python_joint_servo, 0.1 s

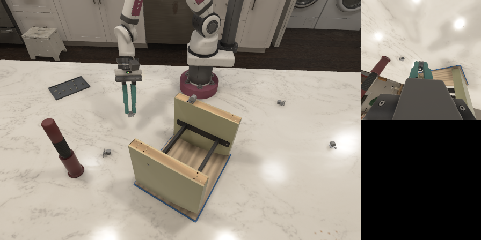R joints 63 26 132 65 33 19, 254 -254 88, 50 3 -87, -32 93 -16, 12. Camera 796 -96 610, -69 2 -72, -1 100 4
arm.servo_j([1.101, 0.455, 2.302, 1.132, 0.576, 0.336])
arm.gripper.move(0.012)

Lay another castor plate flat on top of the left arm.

arm.servo_j([1.090, 0.426, 2.273, 1.074, 0.701, 0.036])
arm.gripper.move(0.000)
